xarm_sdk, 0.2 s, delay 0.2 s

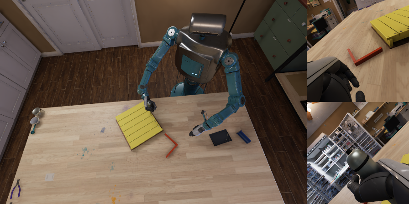R 641 17 204, -20 98 -2, 98 20 -3, 0, tips 35 64 103, 20 37 68, 6 37 67. L 579 303 73, -8 -29 -95, -99 10 5, 3, tips 18 -34 106, 18 -61 108, 6 -43 74. Base. Camera 955 301 1157, -32 -32 -89, -62 78 -6
right.set_servo_cartesian([640.7, 17.4, 204.0, -124.1, -87.6, 45.6])
right.set_gripper_position(0)
right.move_thumb(35.3, 63.7, 102.7)
right.move_index(20.2, 37.3, 68.3)
right.move_middle(5.5, 36.7, 67.5)
left.set_servo_cartesian([578.6, 302.7, 73.5, 176.8, -17.4, -94.6])
left.set_gripper_position(29)
left.move_thumb(17.6, -33.7, 106.3)
left.move_index(18.0, -60.6, 107.5)
left.move_middle(6.2, -43.5, 74.1)
base.move(0.0, 0.0, 0.0)

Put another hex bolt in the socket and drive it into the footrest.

right.set_servo_cartesian([641.2, 16.5, 198.2, -105.8, -87.5, 27.3])
right.move_thumb(34.7, 64.7, 102.0)
right.move_index(21.8, 45.3, 57.3)
right.move_middle(5.8, 46.6, 57.4)
left.set_servo_cartesian([556.9, 390.8, 77.9, 180.4, -10.1, -101.6])
left.set_gripper_position(30)
left.move_thumb(17.6, -33.8, 106.3)
left.move_index(18.0, -60.2, 107.3)
left.move_middle(6.1, -43.7, 74.4)
